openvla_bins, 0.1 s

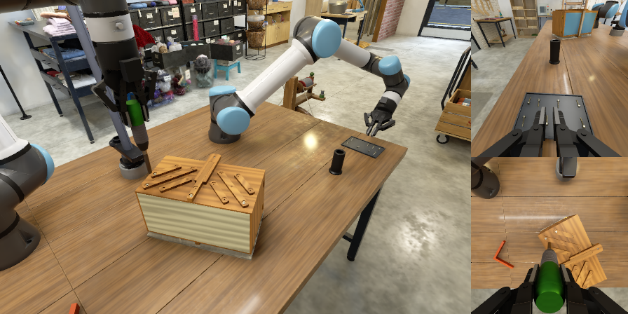R -219 -95 575, 3 82 57, 70 -43 58, 31. L 572 -110 1113, -57 79 -23, -74 -36 56, 10. Camera 619, -3 -82 -57

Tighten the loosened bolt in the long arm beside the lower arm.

126 132 129 128 128 128 63 130 131 131 129 128 127 31
